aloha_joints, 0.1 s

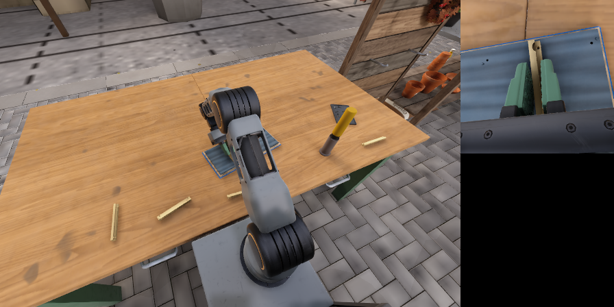R joints 2 53 81 -10 96 -9, 458 -45 45, -75 -14 -64, -18 98 0, 12. Torso joints 405. Base. Camera 9 138 665, 56 -23 -79, -38 -92 0
[0.035, 0.918, 1.407, -0.166, 1.673, -0.154, 0.13, 0.405, 0.000, 0.000, 0.000]

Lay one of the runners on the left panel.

[0.037, 0.933, 1.397, -0.162, 1.675, -0.154, 0.10, 0.405, 0.000, 0.000, 0.000]
